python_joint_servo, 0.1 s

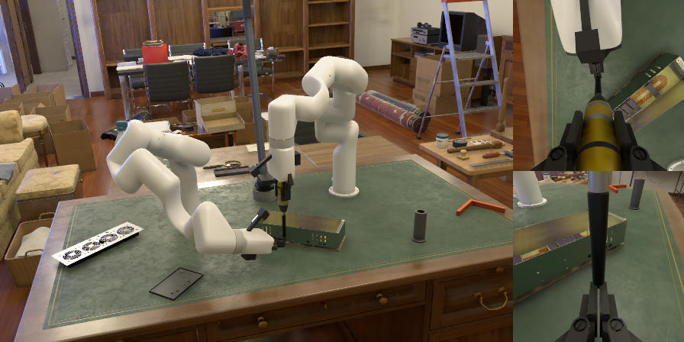R joints -46 61 58 114 26 51 -125, 507 -85 72, -27 91 -31, 96 29 0, 2. L joints 27 24 19 84 -7 73 -35, 499 -62 243, 0 -1 -100, -99 -15 0, 32. Camera 1867 -446 856, -91 20 -36, 24 97 -5
right.servo_j([-0.807, 1.072, 1.009, 1.985, 0.458, 0.891, -2.187])
right.gripper.move(0.002)
left.servo_j([0.465, 0.416, 0.332, 1.473, -0.130, 1.273, -0.608])
left.gripper.move(0.032)

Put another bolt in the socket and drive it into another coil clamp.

right.gripper.move(0.000)
left.servo_j([0.472, 0.415, 0.325, 1.471, -0.126, 1.275, -0.560])
left.gripper.move(0.000)
